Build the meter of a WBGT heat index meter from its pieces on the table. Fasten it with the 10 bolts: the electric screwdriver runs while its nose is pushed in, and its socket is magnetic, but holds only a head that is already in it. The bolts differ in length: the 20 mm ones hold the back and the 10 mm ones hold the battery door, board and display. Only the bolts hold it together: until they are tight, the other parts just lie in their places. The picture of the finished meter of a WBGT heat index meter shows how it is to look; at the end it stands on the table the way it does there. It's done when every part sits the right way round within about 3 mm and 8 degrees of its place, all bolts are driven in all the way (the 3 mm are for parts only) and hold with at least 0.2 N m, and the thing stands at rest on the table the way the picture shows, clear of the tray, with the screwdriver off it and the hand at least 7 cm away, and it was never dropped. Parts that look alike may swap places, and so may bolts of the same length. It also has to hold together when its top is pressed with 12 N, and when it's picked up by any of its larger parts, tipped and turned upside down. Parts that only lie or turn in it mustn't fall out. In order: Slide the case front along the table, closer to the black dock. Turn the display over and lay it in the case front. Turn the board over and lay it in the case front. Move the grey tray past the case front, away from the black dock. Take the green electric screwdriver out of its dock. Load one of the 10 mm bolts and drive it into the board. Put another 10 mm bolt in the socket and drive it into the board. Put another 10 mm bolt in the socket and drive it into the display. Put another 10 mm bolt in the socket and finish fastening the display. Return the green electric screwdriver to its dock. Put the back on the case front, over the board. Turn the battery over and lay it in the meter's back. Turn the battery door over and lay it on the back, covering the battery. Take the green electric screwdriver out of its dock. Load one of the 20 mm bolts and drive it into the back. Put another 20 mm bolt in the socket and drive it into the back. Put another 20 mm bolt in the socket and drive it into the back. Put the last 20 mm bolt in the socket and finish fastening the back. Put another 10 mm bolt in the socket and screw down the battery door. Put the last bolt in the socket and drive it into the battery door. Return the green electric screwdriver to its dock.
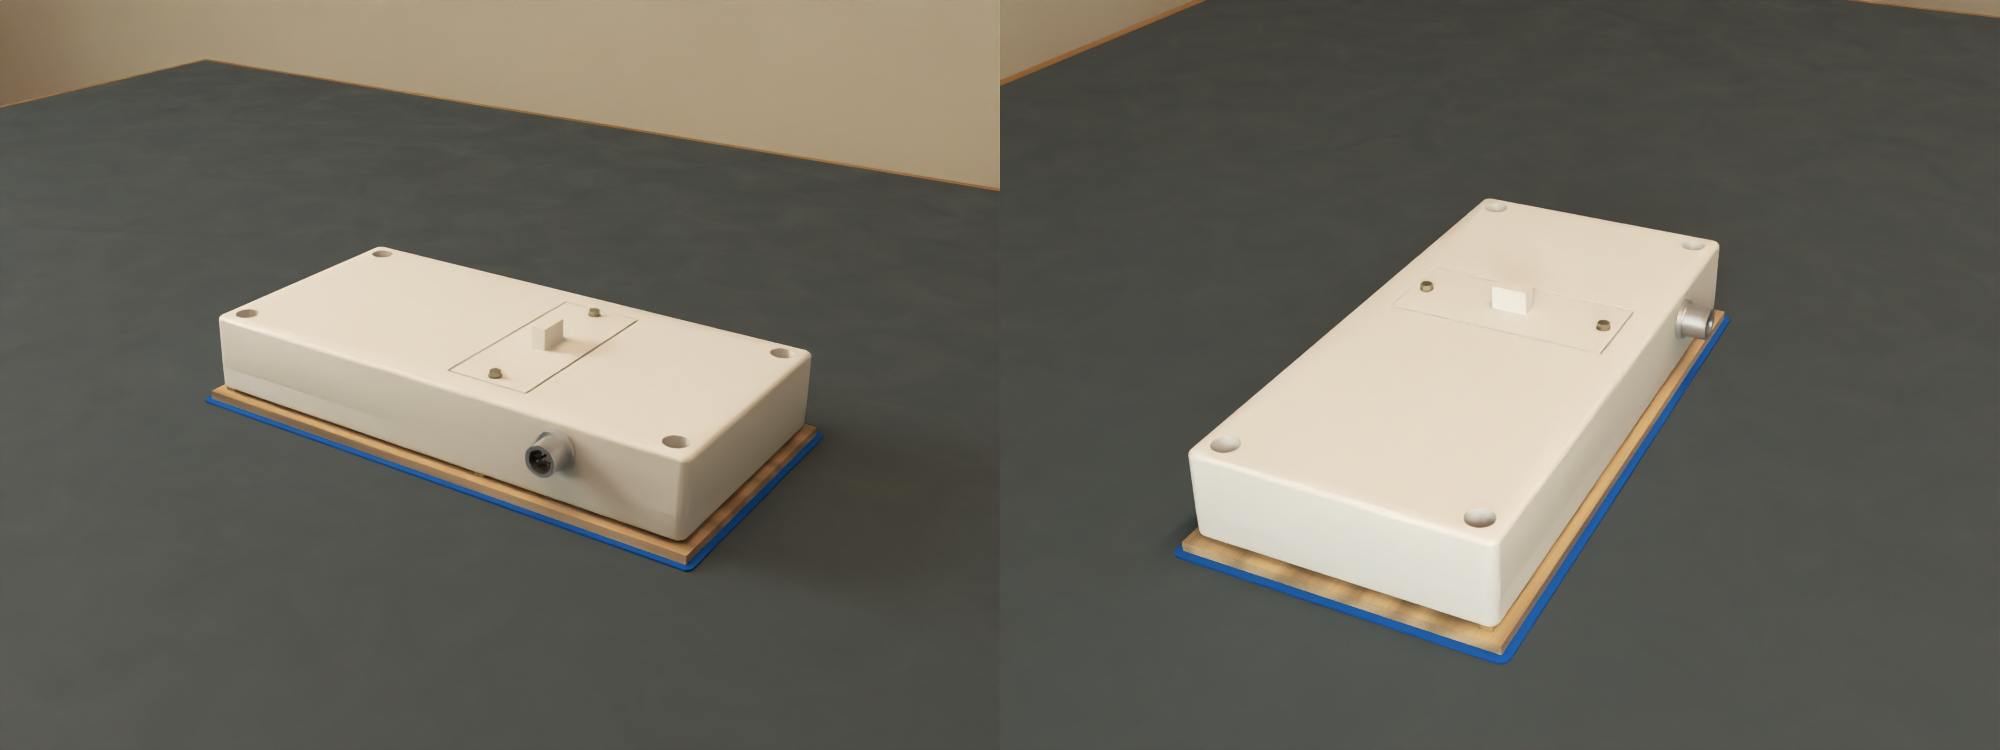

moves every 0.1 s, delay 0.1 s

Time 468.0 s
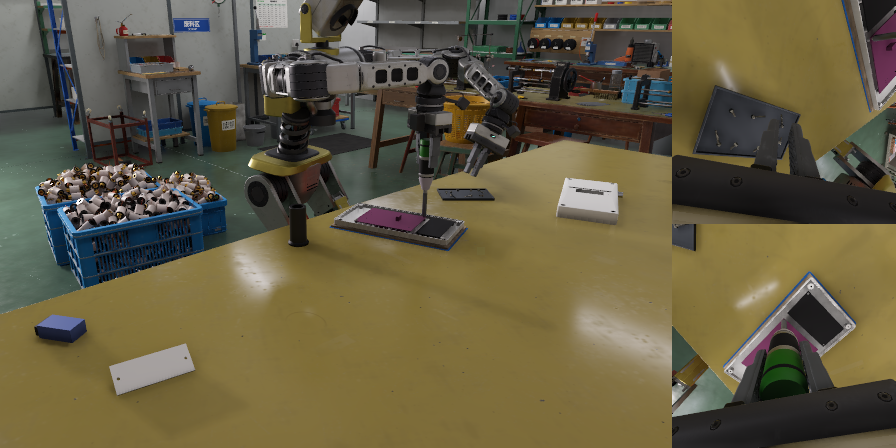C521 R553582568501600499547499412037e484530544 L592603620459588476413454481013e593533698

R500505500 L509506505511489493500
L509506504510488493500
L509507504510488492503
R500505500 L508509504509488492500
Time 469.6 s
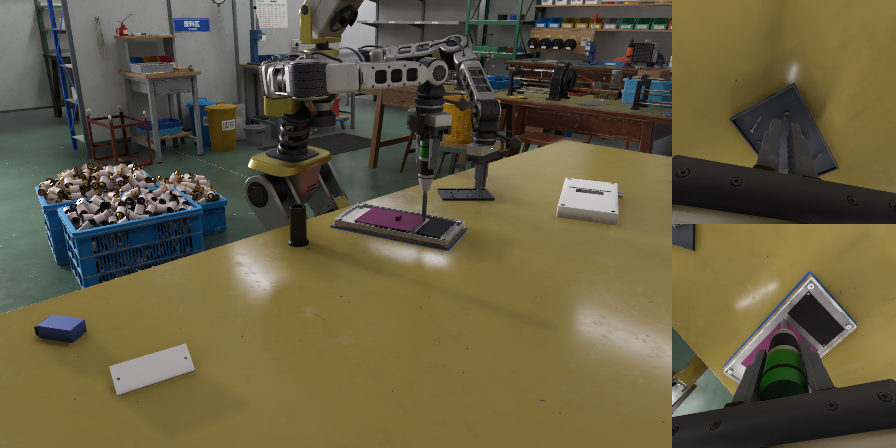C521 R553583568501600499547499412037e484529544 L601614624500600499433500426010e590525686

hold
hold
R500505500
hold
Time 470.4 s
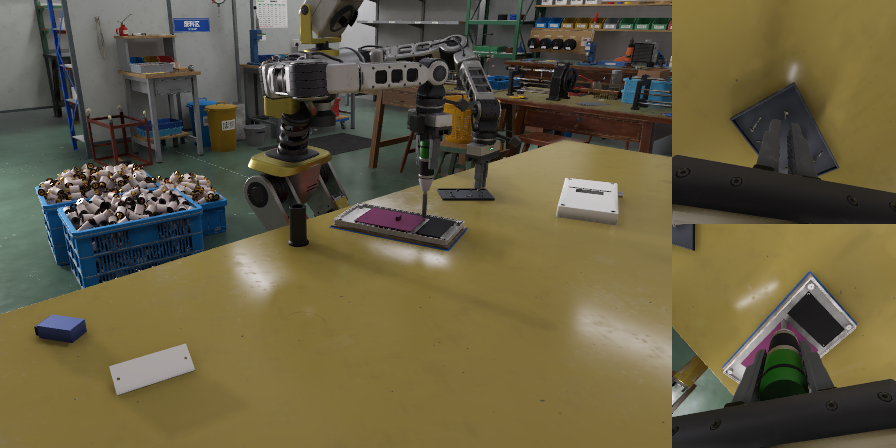C521 R553583568501600499547499412037e484529545 L601614624500600499433500426010e590525686

R500505500
hold
hold
hold
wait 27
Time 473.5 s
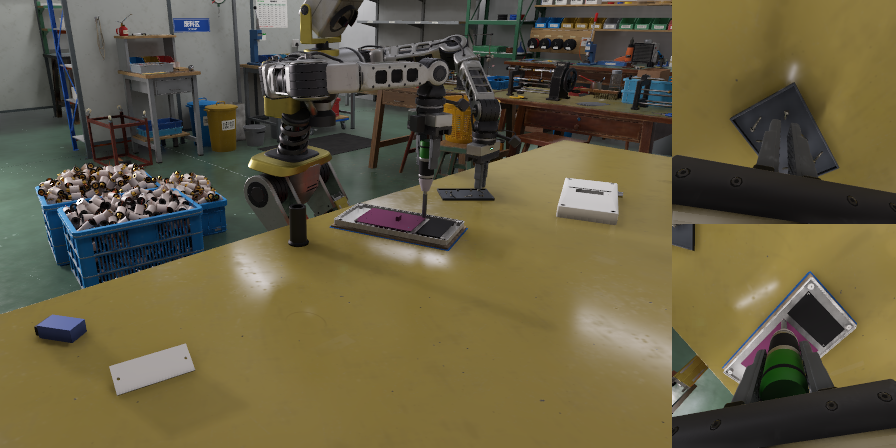C521 R553583568501600499547499411037e484529545 L601614624500600499433500426010e590525686

hold
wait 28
L500501500
R500501500 L500506500500499500500
R500497500 L500510499
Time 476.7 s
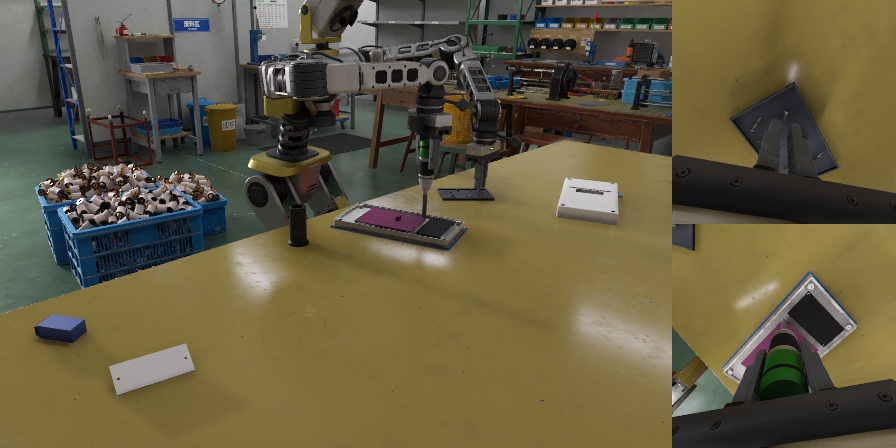C521 R553583568501600499547499411037e484529545 L601614624500600499433499426010e590525686

R500492500 L500511499
R499489500 L500509500
R499483501 L500506501
R500483501500500500500 L500505501
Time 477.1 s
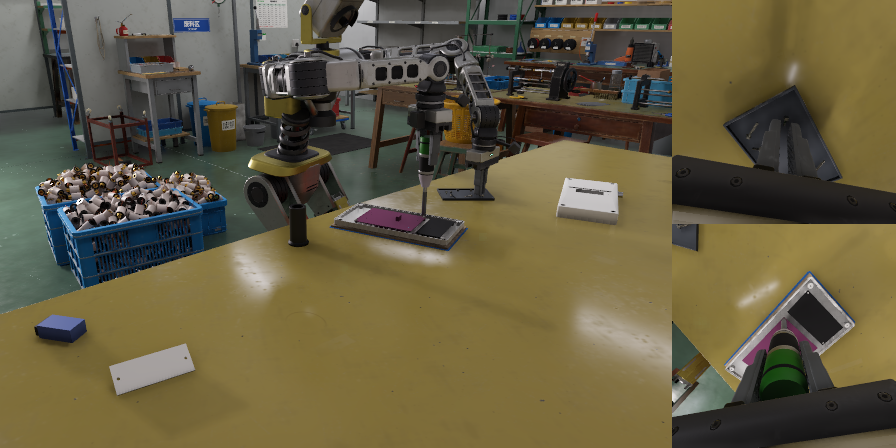C521 R552580568500600500547499411037e484528545 L601618624500600499433500425010e590527685

R501490500 L500505500
L500505500
L500503500
hold
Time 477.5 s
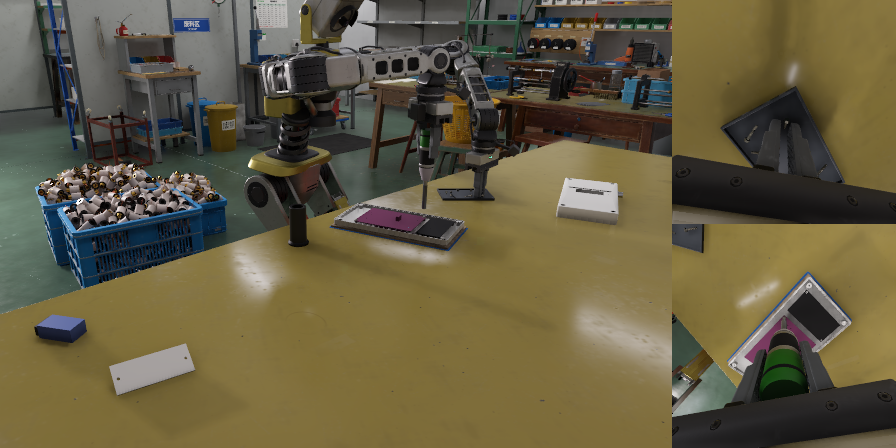C521 R552576568500600500547500411037e484527545 L601620624500600499433500425010e590528685

L500502500500499500490
hold
hold
hold
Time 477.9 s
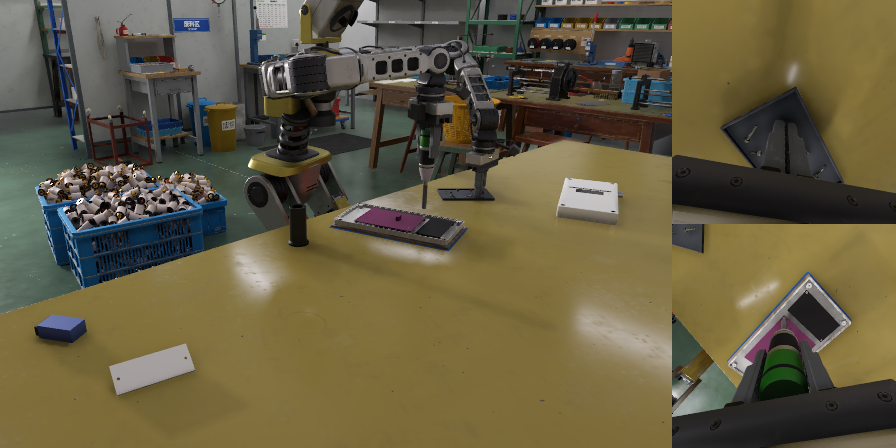C521 R552576568500600500547499412037e484527545 L601620624500600499434499425002e590528685

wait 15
R500497500 L499501501
R500488500 L499493501
R500476500 L499483501500502501500
R499461502 L499476499497507504500
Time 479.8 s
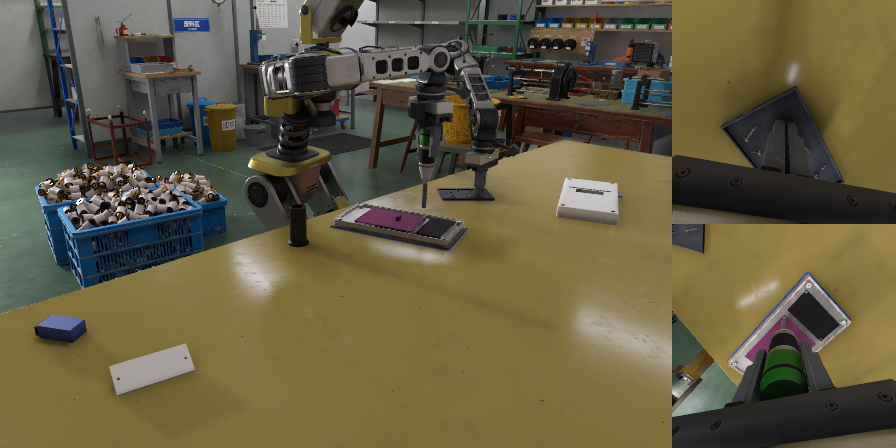C521 R553575568500600500547500411037e484526545 L601619624500600499434500425002e590528685

R499453505 L498476499494513508500
R501459519 L494476497491519512500
R501472534 L489477495488522514500
R502488542e515487510 L484483493485522513500
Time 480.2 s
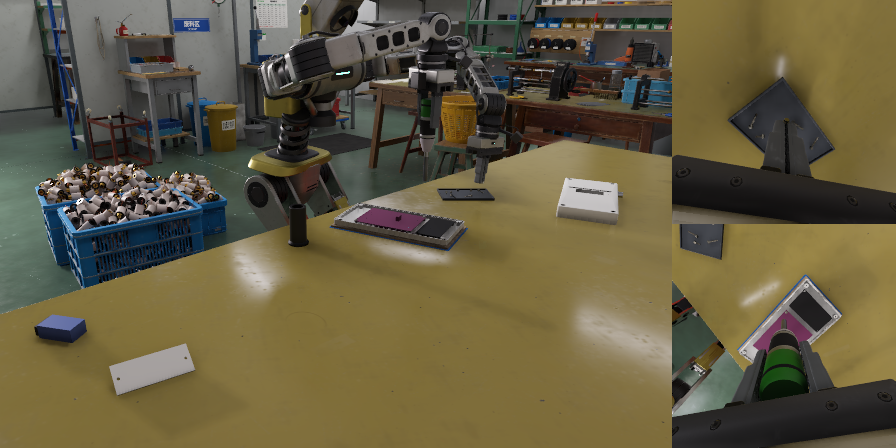C521 R552557572500600500546500411037e486519547 L600608623488599492422486439002e591526692

R502498542 L480488492483521512500
R501503532 L477491491482521512500
R501502521 L476493490481520511500
R500500510 L474494489479518509500
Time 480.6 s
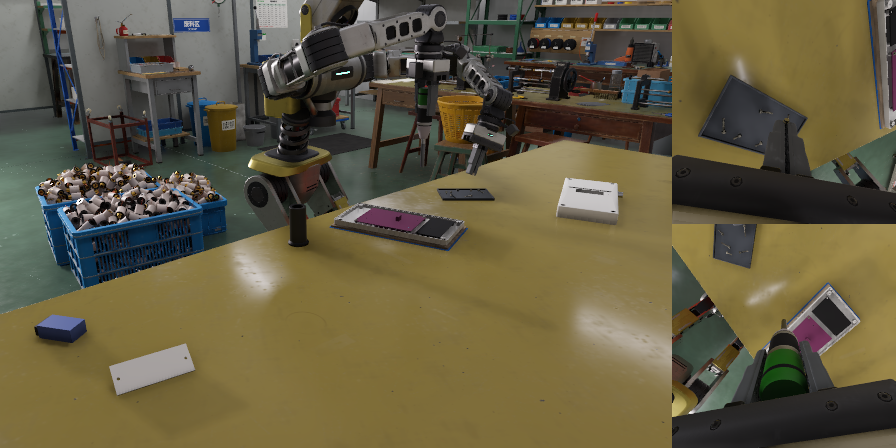C521 R553555588500600499547499412037e493515551 L591602620465591476413459473002e593532700

L473494488477517508500
L471495487475515507500
L469495487474513506500
L469495486473511504500
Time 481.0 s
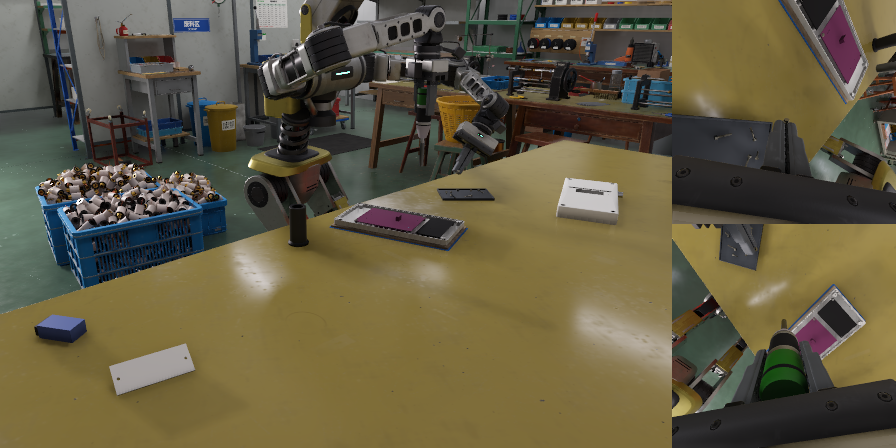C521 R553555591500600500547500412037e494515552 L580600614447574459416447512002e594542705

L471495484472509502500
L472495481471507501500
L473496479471505499500
L475497477471501497500
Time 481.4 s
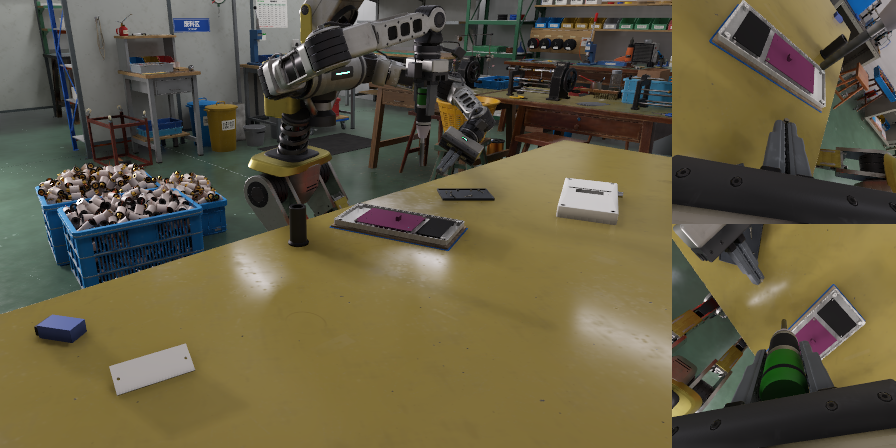C521 R553555591500600500547500412037e494515552 L567598607437551441422456545002e592556710

L478498475471498495500
L481500475474496493500
L485501477478495493500
L489501482484496494500
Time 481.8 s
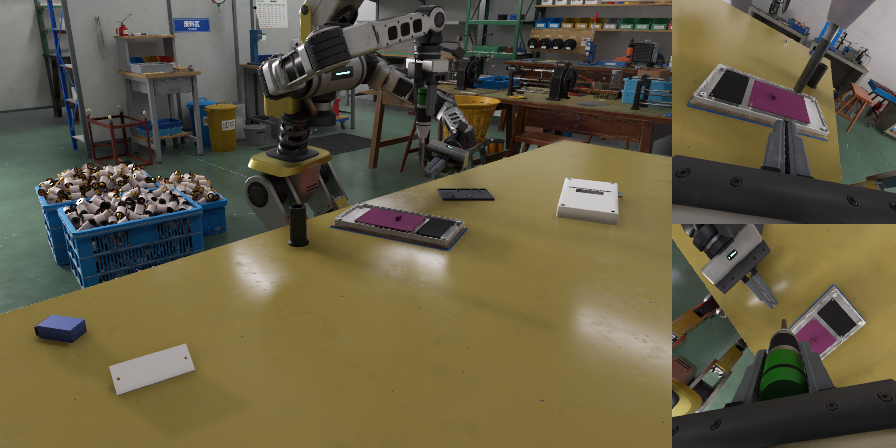C521 R553555591500600500547500412037e494515552 L557597596441527424419484557002e585571710

L494501488490497496500
L497500494496498498500
hold
L500500501500500500500
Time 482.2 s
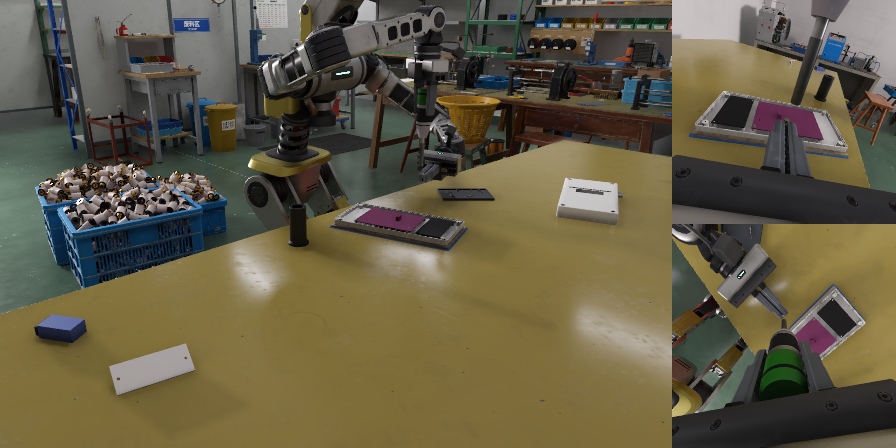C521 R553555591500600500547500412037e494515552 L554597590446517417416499554002e581579708

hold
hold
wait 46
R500500500
R502503501
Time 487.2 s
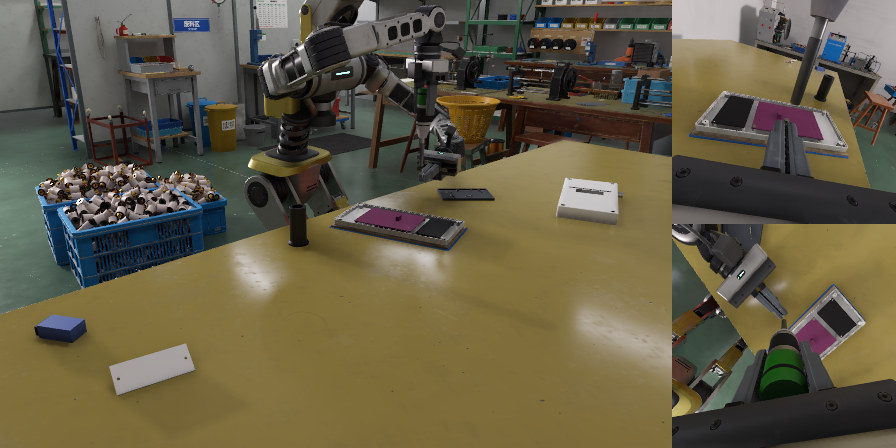C521 R553555591500600500547500412037e494515552 L554597591446517417416499554002e581579708

R504507501
R504507501
R503506501
R501504501
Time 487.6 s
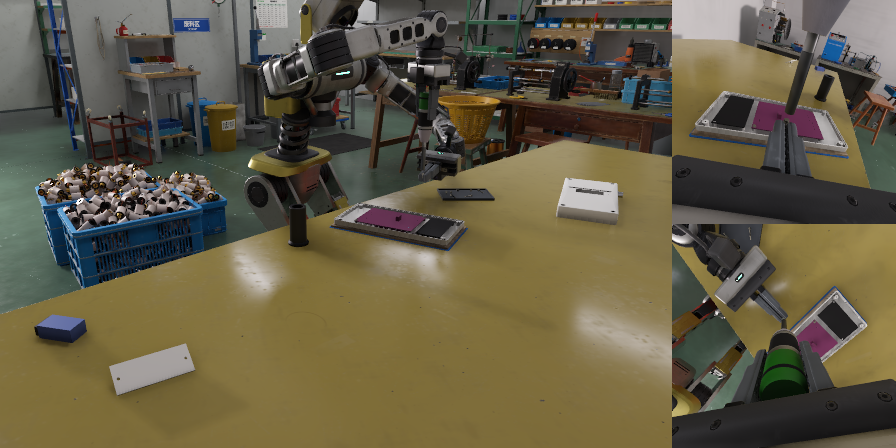C521 R554558591500600500547500412037e495516552 L554597591446517417416499554002e581579708

R500503501
R500501500
hold
R500499500
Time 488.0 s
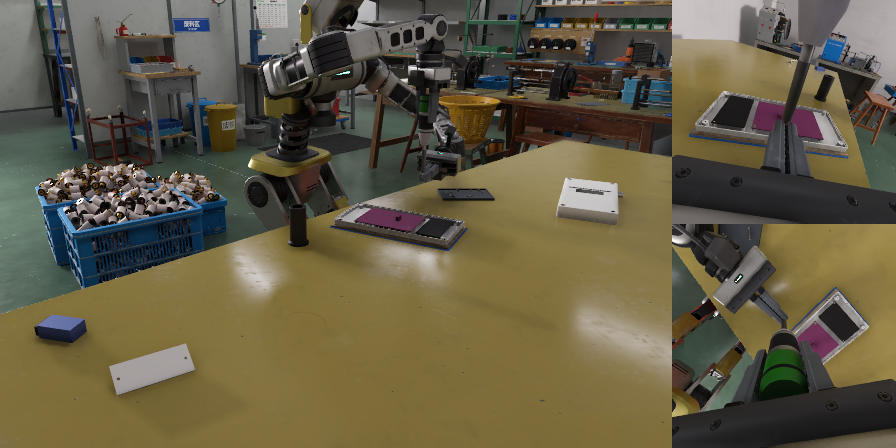C521 R555560591500600500547500412037e495517552 L554597591446517417416499554002e581579708

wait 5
R500499500
R500501500
R500503500
R500504500
R500505500
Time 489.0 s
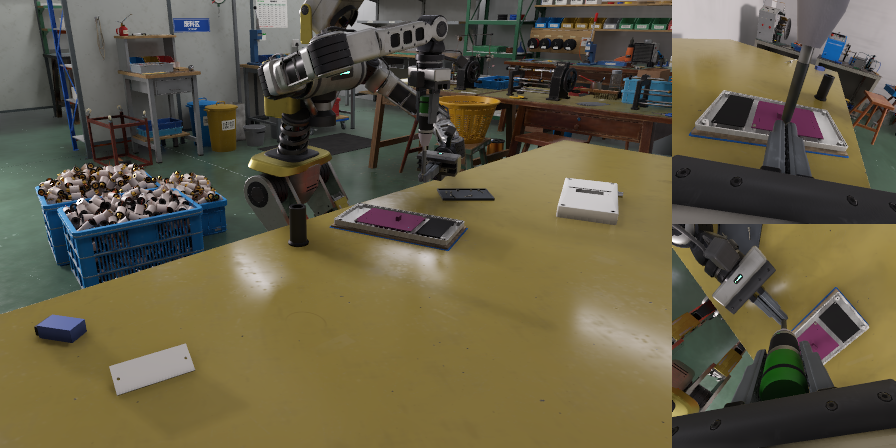C521 R555561591500600500547500412037e495517552 L554598591446517418416499554002e581579708

R500506501
R500506501
hold
R500503500
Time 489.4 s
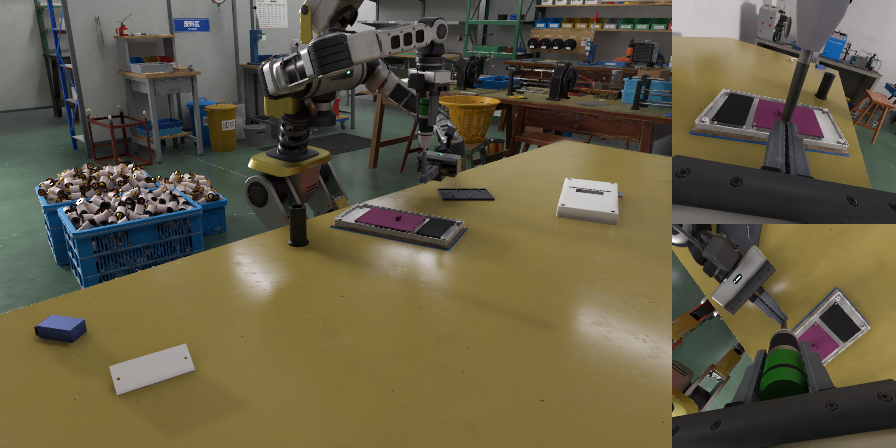C521 R555562592500600499547499412037e495518552 L554598591446518418416499555001e581579708

hold
R500501500
R500498500
R500498501
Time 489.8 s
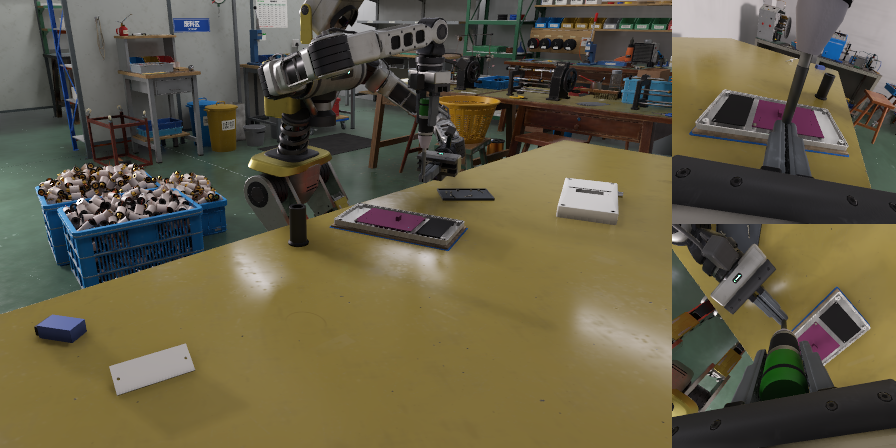C521 R555562591500600499547500412037e495518552 L554598591446518418416499554002e581579708

hold
hold
hold
hold
R501500500
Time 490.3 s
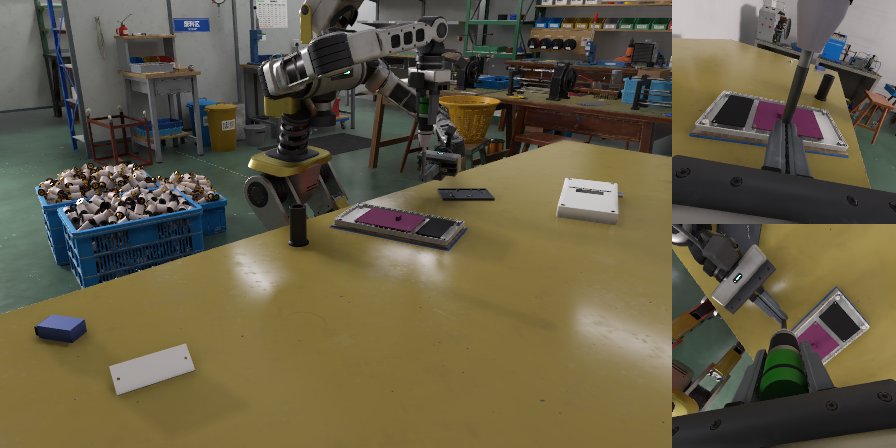C521 R555561592500600499547499412037e495517552 L554597591446518418416499555001e581579708

hold
hold
hold
hold
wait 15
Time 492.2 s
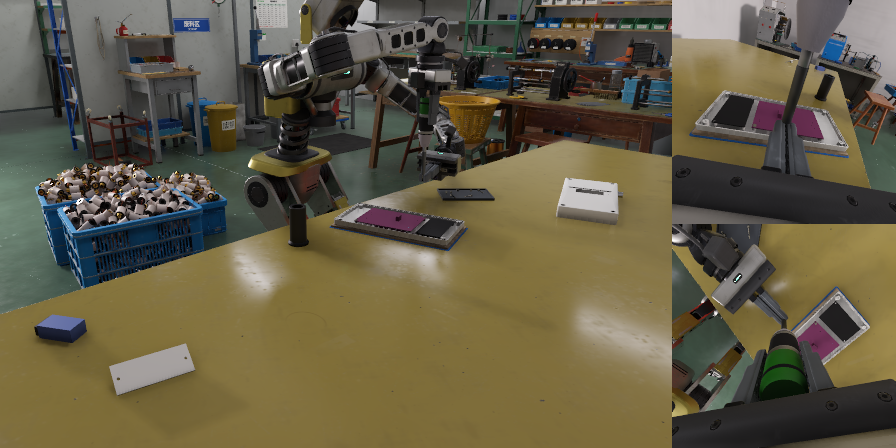C521 R555561591500600499547500412037e496517552 L554597591446517417416499554001e581579708

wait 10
L499499500499500500517
hold
L500501500
hold
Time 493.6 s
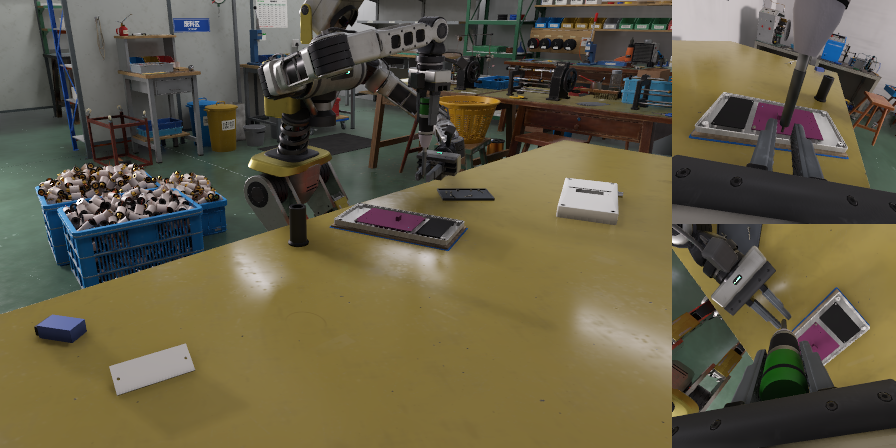C521 R555562592500600500547500412037e495518552 L554597591446517417416500554018e581579708

hold
hold
R500494500 L503499504
R500487500 L507498512e503494511
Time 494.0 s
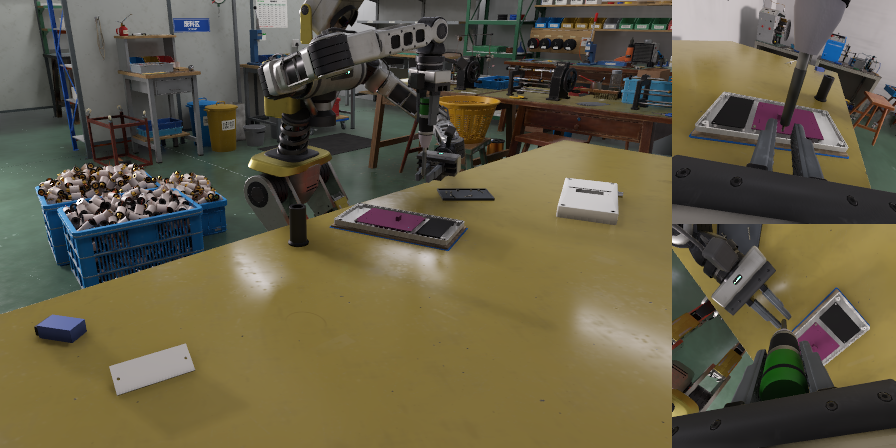C521 R555561591500600500547500412037e495518552 L554597591446517417416499554018e580579708

R498485493 L511497520504501502500
R495490481 L514497524510503506500
R493497467 L513499524517505509500
R490503456 L510500522523505511500
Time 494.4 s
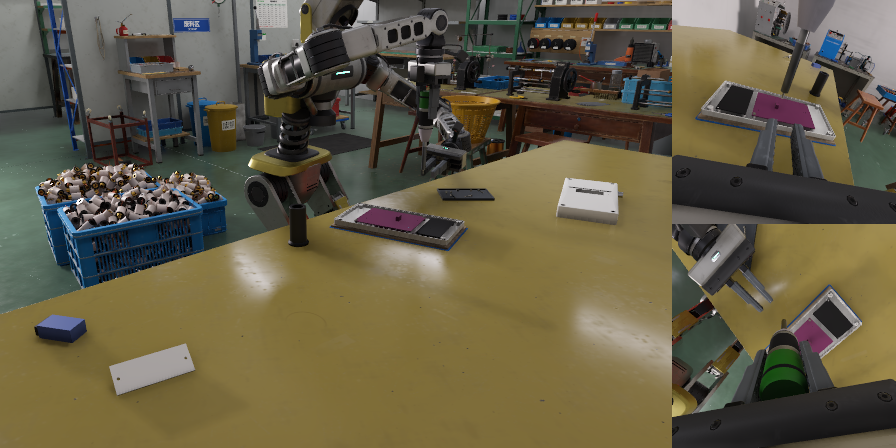C521 R554557586500600500547499412037e493516551 L559596600443522421418489556018e583574714

R489505451 L509501520526504511500
R489505449 L509502519528502510500
R489505449 L509503518529499508500
R489506450 L509503517529497507500
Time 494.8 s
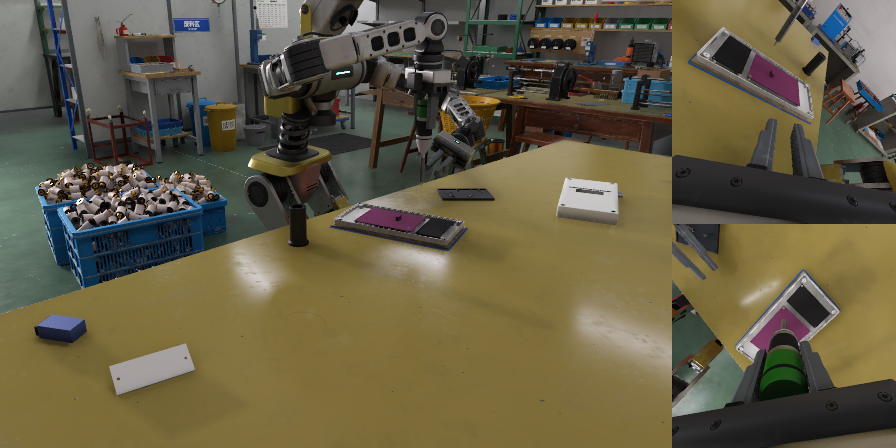C521 R549559564500600500547500412037e483520545 L563597609435540436425455548018e589562714

R490509455e482505495 L508503516529495505500
R492514464 L507503513528493504500
R494518474 L507504512527492503500
R496522484 L508505513525491501500
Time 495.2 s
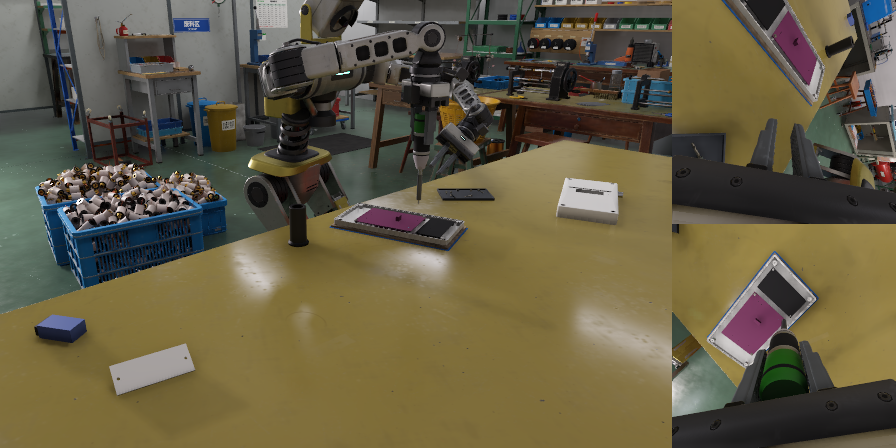C521 R545565546500600500547500412037e475523543 L566598615436560452426434517018e593550712

R498521492 L506506512520492500500e502480494
R499517498 L503506507513494500500
R500511500 L502505503507497500500
L501502501503499500500
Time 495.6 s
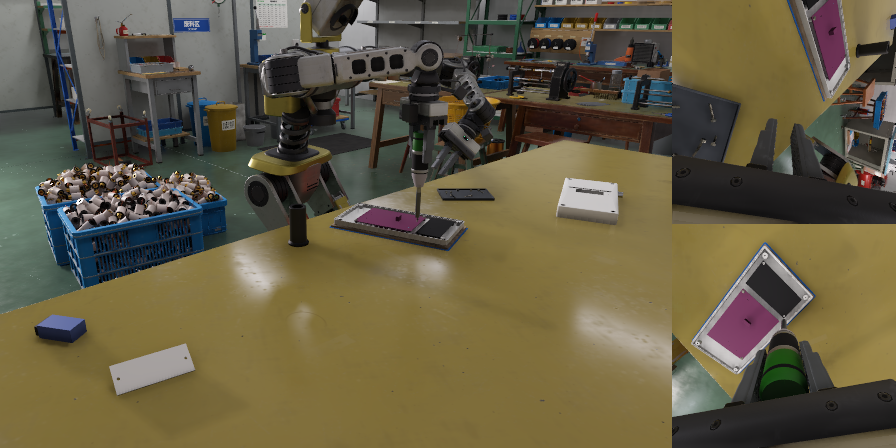C521 R544574543500600499547499412037e473527542 L569601619440570462427433492018e594542709

R500499500 L500500500
hold
hold
hold
hold
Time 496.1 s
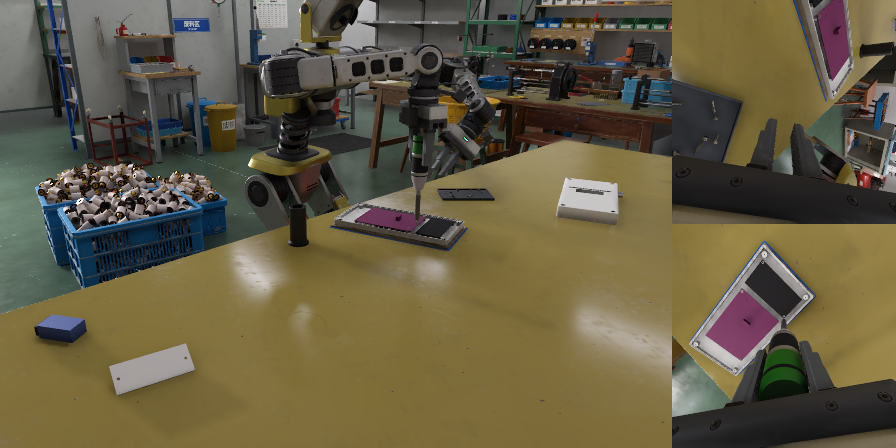C521 R544574543500600500547499411037e472527542 L569601619440571463427433490018e594542708

hold
hold
hold
hold
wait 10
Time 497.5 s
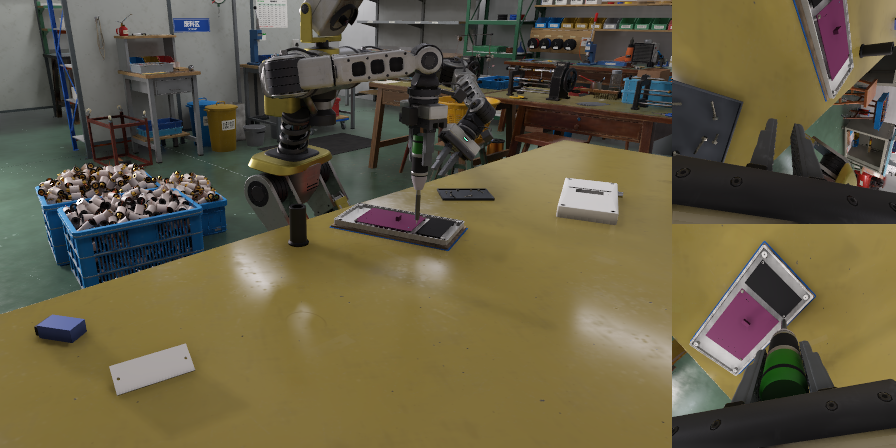C521 R544574543500600500547499411037e472527542 L569601619440571463427433490018e594542708

hold
hold
hold
hold
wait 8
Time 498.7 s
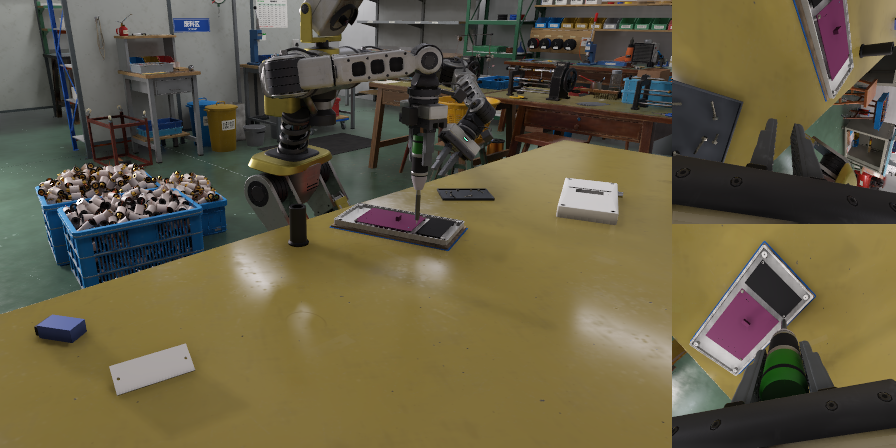C521 R544574543500600500547499411037e472527542 L569601619440571463427433490018e594542708

hold
hold
hold
hold
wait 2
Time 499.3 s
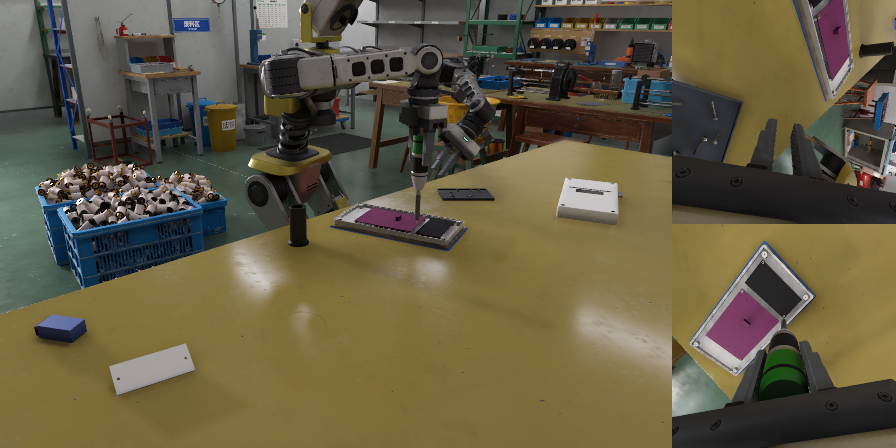C521 R544574543500600500547499411037e472527542 L569601619440571463427433490018e594542708

hold
hold
hold
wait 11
R500501500
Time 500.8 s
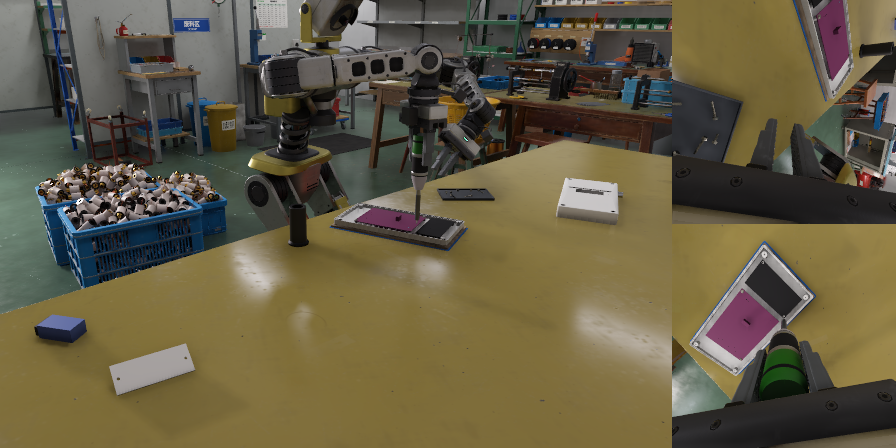C521 R544574543500600500547499411037e472527542 L569601619440571463427433490018e594542708

R502505501
R502508501
R502507501
R501504501
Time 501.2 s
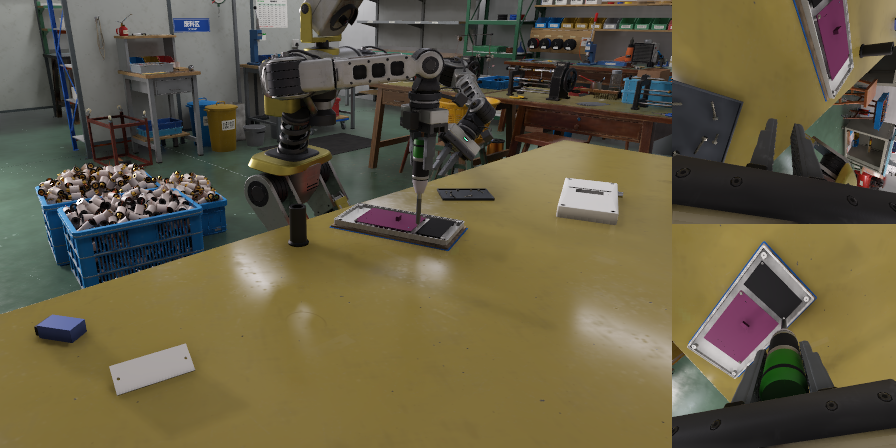C521 R545577543500600500547499411037e473528542 L569601619440571463427433490018e594542708

R500502501
R500502500
R500502500
R500501500
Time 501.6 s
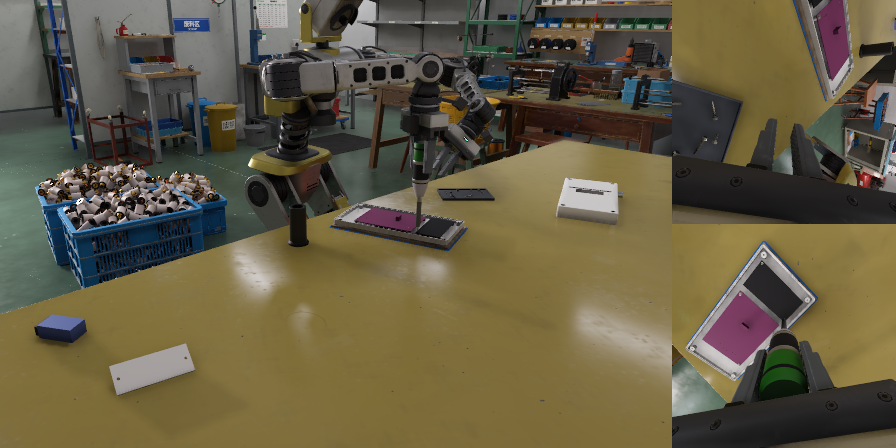C521 R545579543500600500547499411037e473529542 L569601619440571463427433490018e594542708

R499500500
hold
R500499500
hold
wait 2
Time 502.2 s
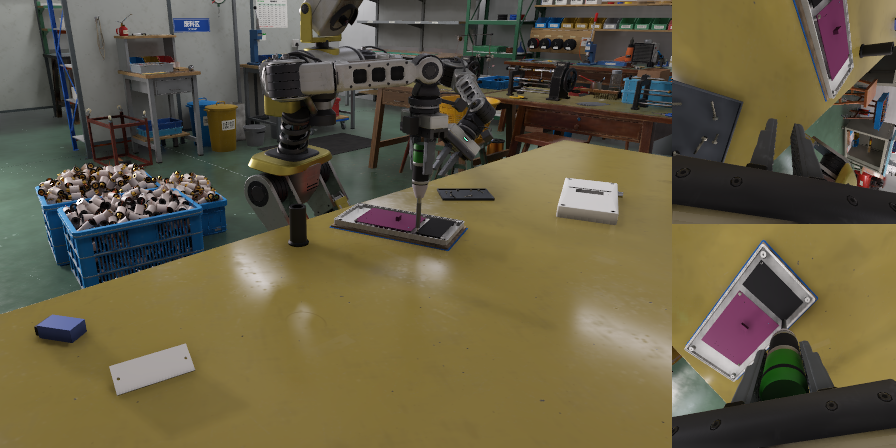C521 R545579543500600500547499412037e473529542 L569601619440571463427433490018e594542708

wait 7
R500499500
R500500500
R500501500
hold
R500501500
R500501500
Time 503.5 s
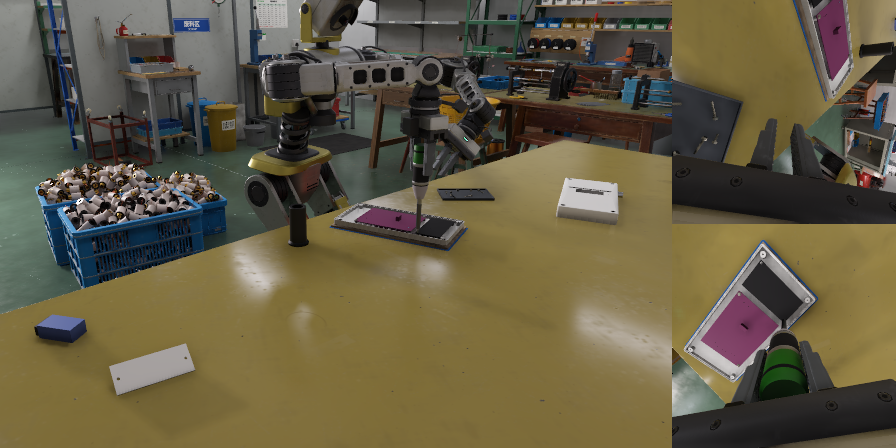C521 R545580543500600500547499412037e473529542 L569601619440571463427433490018e594542708

R500501500
hold
R500500501
hold
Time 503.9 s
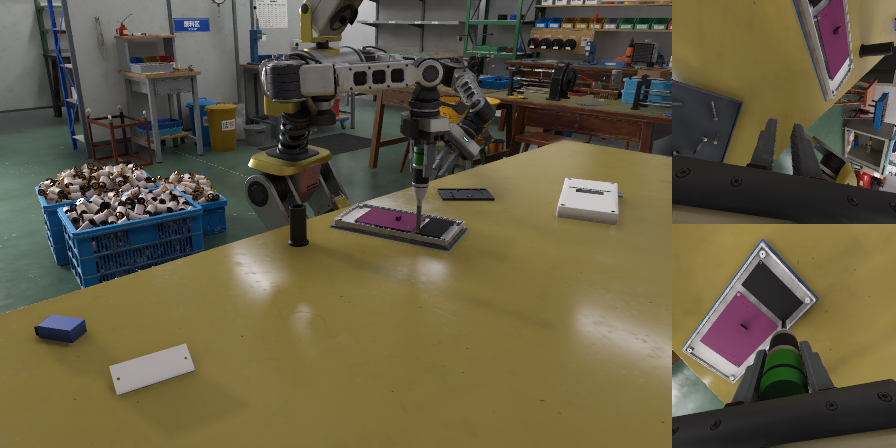C521 R545581543500600500547499411037e473530542 L569601619440571463427433490018e594542708

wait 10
R499499500
hold
R499500500
R500500500
R500500500
R500501500
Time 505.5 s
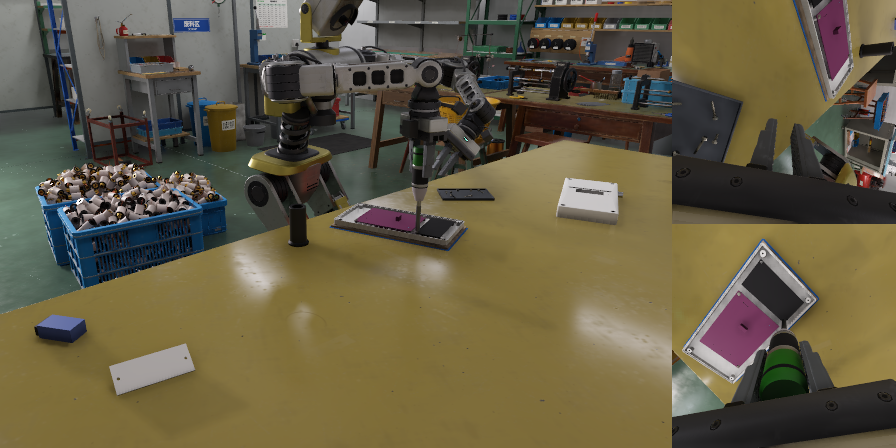C521 R545581543500600499547499411037e473530541 L569601619440571463427433490018e594542708

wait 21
L500500500501499500500
R500503500 L501501501504498500500
R500505500 L501503503508497499500
R500506500 L502505504512495499500
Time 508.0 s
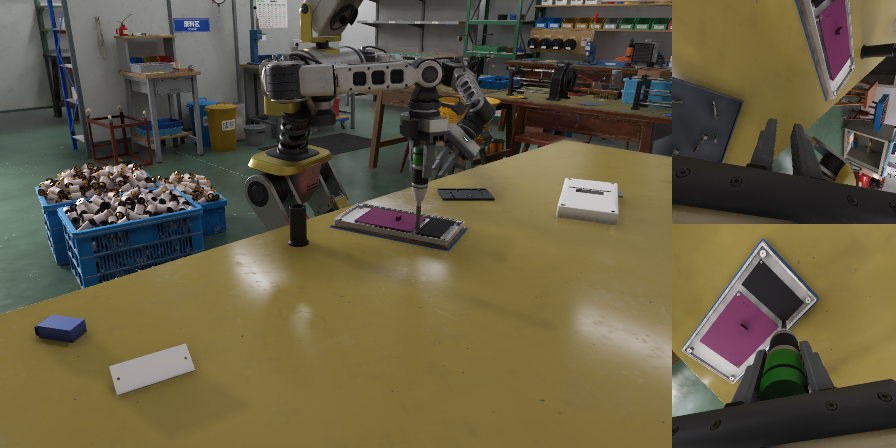C521 R545581543500600499547499411037e473530541 L569601620441572464427433488018e594541708

R500506500 L503507505515493498500
L504507505516492497500
R500505500 L504507505516491497500
L504506505515491496500
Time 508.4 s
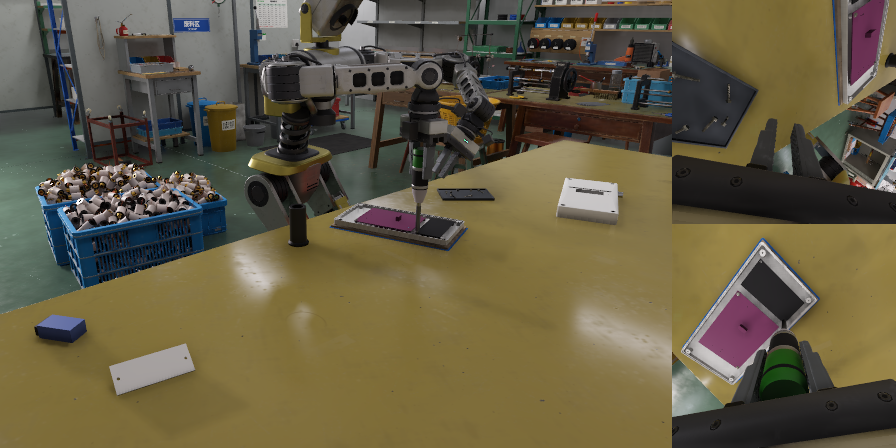C521 R545582543500600499547499411037e473530541 L570604622446580474427440467018e594537704

L504506505515490495500
L503506505514489494500
L504507505512489493500e497483489
R500505500 L504506504511488493500
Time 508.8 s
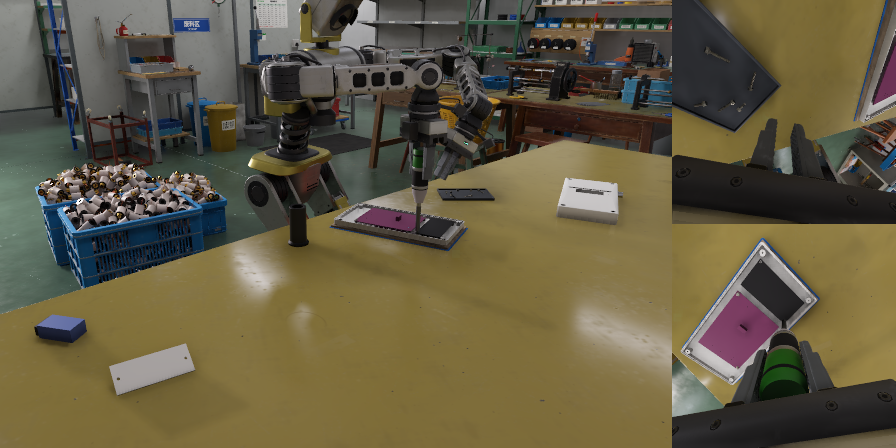C521 R545582543500600499547499411037e473530541 L571606624455588485430455444018e593531699

L504505504511487493500
L505505504510487492500
L505506504509487492500
L505506503508486491500
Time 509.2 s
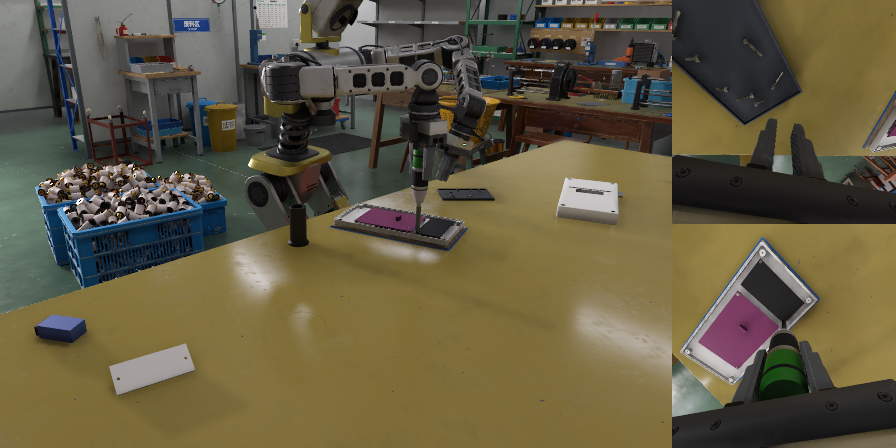C521 R545582543500600499547499412037e473531541 L573609626467594493439473426018e592524694

L504505503507486491500
L505505503505485491500e496492494
R500505500 L505505504505485491500e498497497
L504505504504485491500e499499497
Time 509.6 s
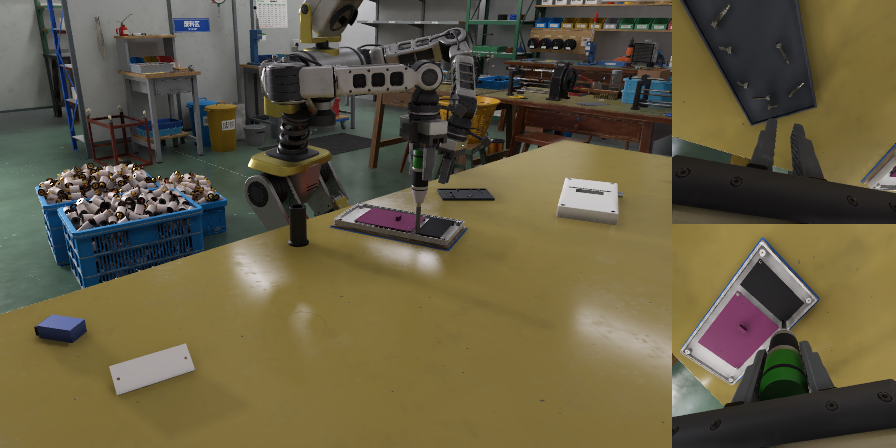C521 R545583543500600499547499412037e473531541 L575611628481598497454489412018e590519690

L503504502503485491500e500500497
L503504502502486491500e500502498
L504504502501488492500e500503499
L503503501501491495500
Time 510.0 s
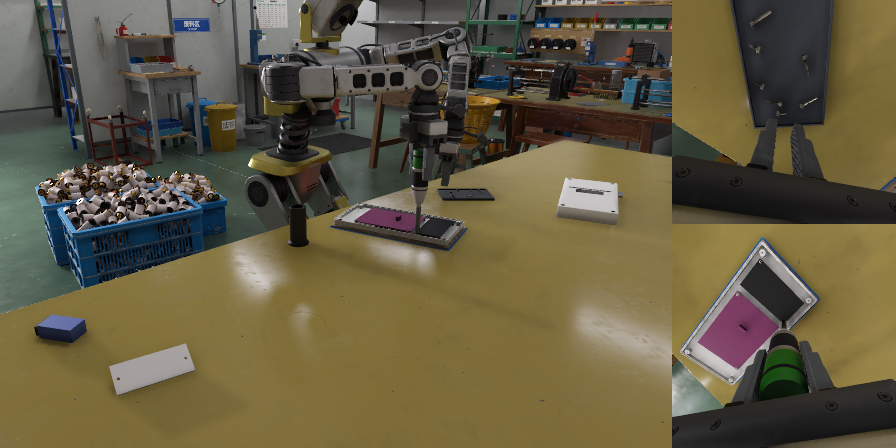C521 R545583543500600499547499412037e473531541 L577613629495600499474498403018e589520689

L502501500500494497500
R500505500
hold
L500501500
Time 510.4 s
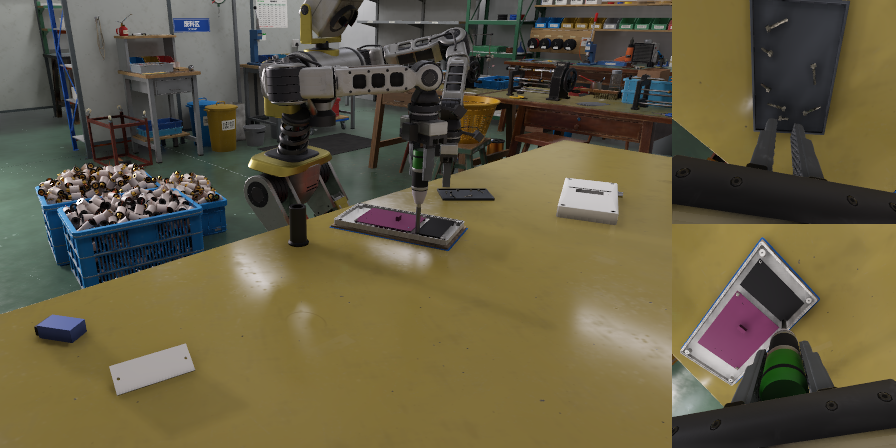C521 R545583543500600499547499412037e473531541 L578614629501600499483499401018e589519689

hold
hold
R500505500
hold
